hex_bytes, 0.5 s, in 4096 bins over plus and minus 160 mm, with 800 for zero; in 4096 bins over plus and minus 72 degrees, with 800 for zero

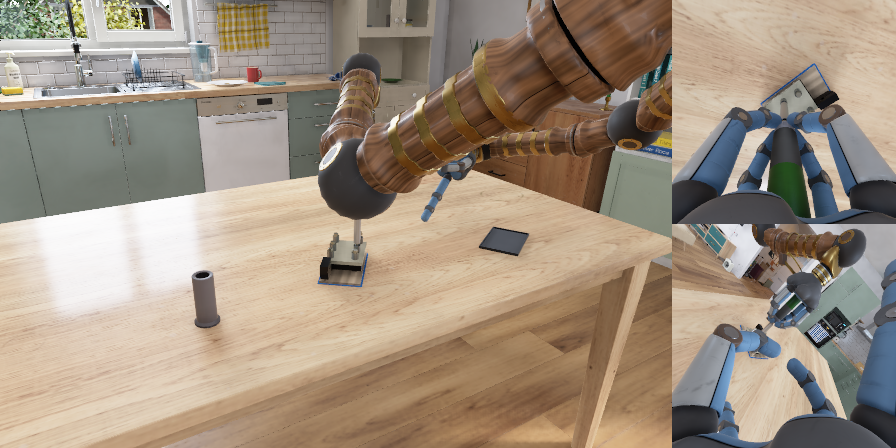R 227 331 1202, -71 0 -71, -71 0 71, 19, tips 0 -19 162, 146 0 157, 0 20 163, -146 0 158. L 51 376 1030, -1 100 -1, 0 -1 -100, 18, tips 0 20 176, 18 0 176, -1 -17 175, -19 2 176. Base. Camera 524, 0 38 93, 100 0 0

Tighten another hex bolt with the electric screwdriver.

800800800800800800E638008008008008008008008008008008008007FB801820800800800FCA800800800800800800800800800800800800800800800
